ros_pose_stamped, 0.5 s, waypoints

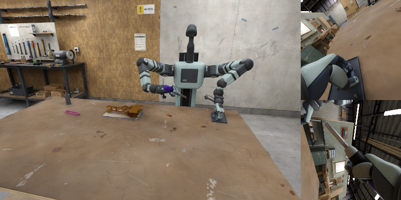R 599 -105 195, 75 50 -43, -4 69 73, 0, tips 30 54 86, 16 30 59, 5 29 59, -8 26 55. L 488 172 1, 12 -24 -96, -96 -26 -5, 0, tips 15 -31 90, 15 -48 92, 5 -36 62, -9 -34 55. Base. Camera 1588 -126 526, -93 -14 -34, -15 99 0
right_pose: {position: {x: 0.5993, y: -0.1053, z: 0.1946}, orientation: {x: 0.147, y: 0.833, z: 0.368, w: 0.385}}
right_gripper: {position: 0.0000}
right_thumb: {thumb_x: 0.0296, thumb_y: 0.0537, thumb_z: 0.0859}
right_index: {index_x: 0.0164, index_y: 0.0301, index_z: 0.0591}
right_middle: {middle_x: 0.0046, middle_y: 0.0294, middle_z: 0.0587}
right_ring: {ring_x: -0.0077, ring_y: 0.0262, ring_z: 0.0549}
left_pose: {position: {x: 0.4883, y: 0.1720, z: 0.0009}, orientation: {x: 0.785, y: -0.606, z: 0.119, w: 0.059}}
left_gripper: {position: 0.0000}
left_thumb: {thumb_x: 0.0149, thumb_y: -0.0305, thumb_z: 0.0904}
left_index: {index_x: 0.0153, index_y: -0.0477, index_z: 0.0919}
left_middle: {middle_x: 0.0053, middle_y: -0.0363, middle_z: 0.0624}
left_ring: {ring_x: -0.0085, ring_y: -0.0341, ring_z: 0.0552}
base: {forward: 0.0000, left: 0.0000, turn_left: 0.000}

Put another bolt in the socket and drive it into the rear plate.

right_pose: {position: {x: 0.5991, y: -0.1055, z: 0.1951}, orientation: {x: 0.147, y: 0.834, z: 0.367, w: 0.384}}
right_thumb: {thumb_x: 0.0284, thumb_y: 0.0550, thumb_z: 0.0852}
right_index: {index_x: 0.0183, index_y: 0.0381, index_z: 0.0471}
right_middle: {middle_x: 0.0054, middle_y: 0.0374, middle_z: 0.0478}
right_ring: {ring_x: -0.0077, ring_y: 0.0353, ring_z: 0.0428}
left_pose: {position: {x: 0.4883, y: 0.1721, z: 0.0001}, orientation: {x: 0.785, y: -0.606, z: 0.119, w: 0.059}}
left_gripper: {position: 0.0004}
left_thumb: {thumb_x: 0.0150, thumb_y: -0.0325, thumb_z: 0.0898}
left_index: {index_x: 0.0164, index_y: -0.0427, index_z: 0.0915}
left_middle: {middle_x: 0.0053, middle_y: -0.0363, middle_z: 0.0625}
left_ring: {ring_x: -0.0085, ring_y: -0.0341, ring_z: 0.0553}
